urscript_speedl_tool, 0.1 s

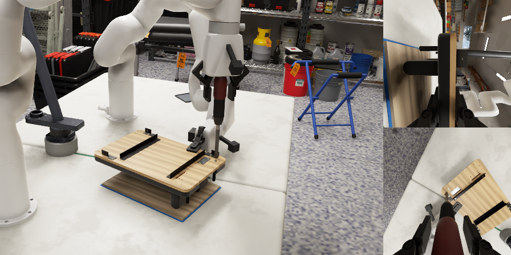R 90 329 977, 1 100 -8, -96 -1 -28, 56. L 36 525 1013, -38 4 -92, -2 -100 -3, 23. Camera 610, 2 40 91, 100 -5 0

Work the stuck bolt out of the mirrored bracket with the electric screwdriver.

speedl(in_tool([0.000, 0.000, 0.000, 0.02, -0.06, 0.00]), a=5) # right
rq_move(208) # right
speedl(in_tool([0.000, 0.000, -0.001, 0.00, 0.00, 0.00]), a=5) # left
rq_move(254) # left
